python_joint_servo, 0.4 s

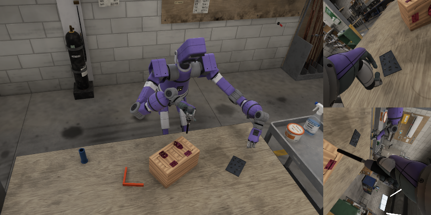R joints 78 40 -29 127 45 -74 -52, 568 -123 374, 91 -17 -38, 14 98 -12, 0, tips 64 96 79, 21 32 76, 6 27 61, -10 25 61. L joints 76 36 -22 62 68 -75 -44, 638 302 125, 3 -3 -100, -74 68 -4, 6, tips 18 -32 106, 18 -62 108, 6 -43 74, -10 -40 66. Torso joints 417. Base. Camera 1539 -609 1386, -73 23 -64, 27 96 3
right.servo_j([1.367, 0.694, -0.512, 2.222, 0.785, -1.295, -0.914])
right.gripper.move(0.000)
right.move_thumb(0.064, 0.096, 0.079)
right.move_index(0.021, 0.032, 0.076)
right.move_middle(0.006, 0.027, 0.061)
right.move_ring(-0.010, 0.025, 0.061)
left.servo_j([1.326, 0.627, -0.376, 1.079, 1.187, -1.303, -0.760])
left.gripper.move(0.006)
left.move_thumb(0.018, -0.032, 0.106)
left.move_index(0.018, -0.062, 0.108)
left.move_middle(0.006, -0.043, 0.074)
left.move_ring(-0.010, -0.040, 0.066)
torso.move(0.417)
base.move(0.000, 0.000, 0.000)

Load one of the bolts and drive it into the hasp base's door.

right.servo_j([1.369, 0.693, -0.510, 2.221, 0.791, -1.297, -0.913])
right.move_thumb(0.065, 0.095, 0.080)
right.move_index(0.022, 0.032, 0.071)
right.move_middle(0.005, 0.031, 0.059)
right.move_ring(-0.011, 0.028, 0.055)
left.servo_j([1.431, 0.525, -0.433, 0.836, 1.148, -1.268, -0.897])
left.move_thumb(0.018, -0.031, 0.106)
